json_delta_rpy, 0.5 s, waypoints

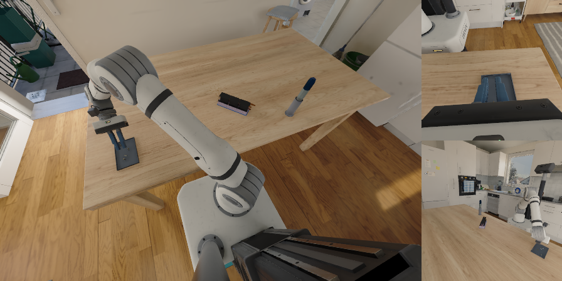R 393 380 840, -78 -3 -63, -5 100 2, 14. Base. Camera -13 126 1379, 48 -18 -86, -35 -94 0

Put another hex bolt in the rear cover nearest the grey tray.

{"arm": {"position": {"x": 35.5, "y": 2.5, "z": -60.5}, "rotation": {"roll": -1.2, "pitch": 4.5, "yaw": 3.9}}}
